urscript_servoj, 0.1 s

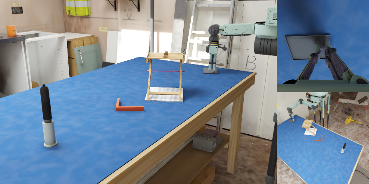R joints 88 95 -94 98 -85 86 166, 632 -332 41, 0 0 -100, -39 92 0, 11. Torso joints 621. Base. Camera -122 1554 529, 56 -77 -32, -81 -58 -1
servoj([1.5405, 1.6641, -1.6327, 1.7130, -1.4861, 1.4937, 2.9018])
rq_move(231)
set_torso([0.621])
set_base([0.000, 0.000, 0.0000])

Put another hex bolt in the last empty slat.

servoj([1.5337, 1.6545, -1.6439, 1.7069, -1.4969, 1.4844, 2.8983])
